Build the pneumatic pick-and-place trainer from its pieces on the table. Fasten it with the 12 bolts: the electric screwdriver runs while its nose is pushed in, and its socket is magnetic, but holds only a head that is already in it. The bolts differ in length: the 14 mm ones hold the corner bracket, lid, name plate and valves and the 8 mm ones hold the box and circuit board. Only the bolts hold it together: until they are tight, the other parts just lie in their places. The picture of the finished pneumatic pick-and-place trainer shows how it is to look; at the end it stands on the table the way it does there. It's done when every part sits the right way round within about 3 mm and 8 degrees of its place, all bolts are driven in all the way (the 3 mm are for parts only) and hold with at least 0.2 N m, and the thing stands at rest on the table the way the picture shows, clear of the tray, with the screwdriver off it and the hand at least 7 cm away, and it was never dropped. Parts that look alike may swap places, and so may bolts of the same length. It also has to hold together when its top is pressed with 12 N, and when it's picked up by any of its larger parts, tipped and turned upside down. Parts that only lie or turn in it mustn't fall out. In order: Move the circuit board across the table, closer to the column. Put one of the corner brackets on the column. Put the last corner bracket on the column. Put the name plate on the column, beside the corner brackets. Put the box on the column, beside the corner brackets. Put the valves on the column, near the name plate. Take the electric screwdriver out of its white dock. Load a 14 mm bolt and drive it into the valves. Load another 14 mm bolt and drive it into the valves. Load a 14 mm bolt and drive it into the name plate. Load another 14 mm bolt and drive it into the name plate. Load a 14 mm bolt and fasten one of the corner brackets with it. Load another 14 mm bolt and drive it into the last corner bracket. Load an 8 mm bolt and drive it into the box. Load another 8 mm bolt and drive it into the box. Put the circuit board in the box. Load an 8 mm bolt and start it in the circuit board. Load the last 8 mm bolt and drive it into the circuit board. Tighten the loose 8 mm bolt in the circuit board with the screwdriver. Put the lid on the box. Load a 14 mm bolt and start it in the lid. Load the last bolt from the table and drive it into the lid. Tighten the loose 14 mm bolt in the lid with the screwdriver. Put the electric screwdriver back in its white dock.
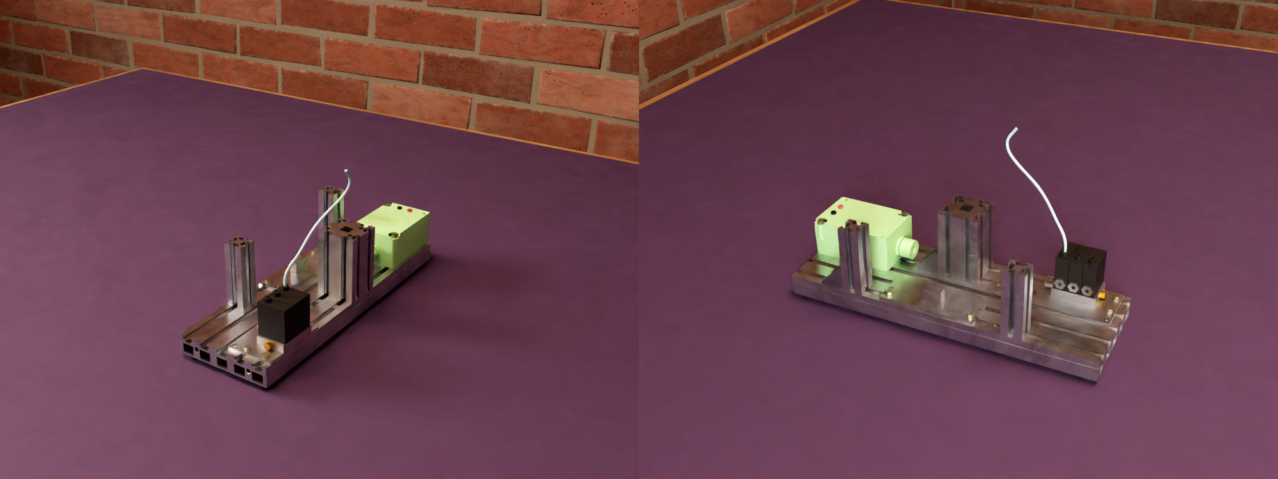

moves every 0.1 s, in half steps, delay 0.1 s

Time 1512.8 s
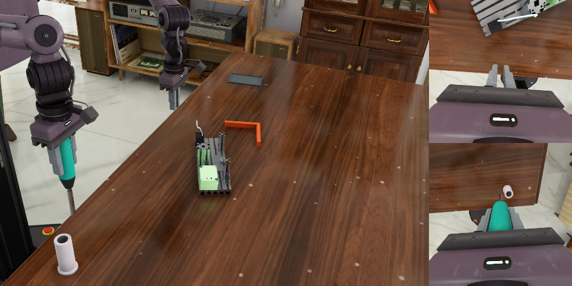C532 R419646450501600501463501407036e354556426 L469676577501600499462500408012e436580639

B493477500
B496486500
R501496504
hold
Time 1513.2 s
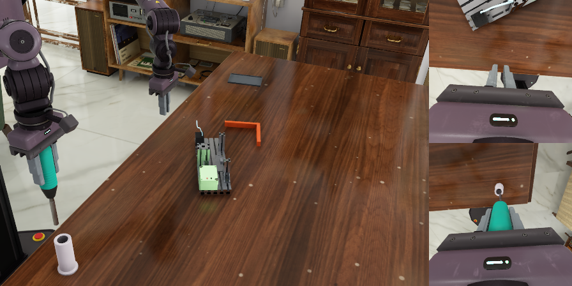C532 R413646443501600501463501407036e347556417 L463676570501600499462500408012e429580631

hold
hold
hold
hold
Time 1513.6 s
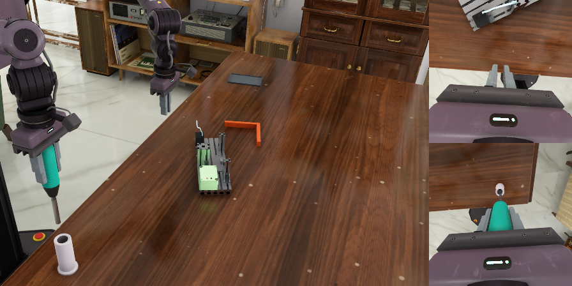C532 R414646444501600501463501407036e347556417 L464676571500600499462499408012e429580631

hold
hold
hold
hold
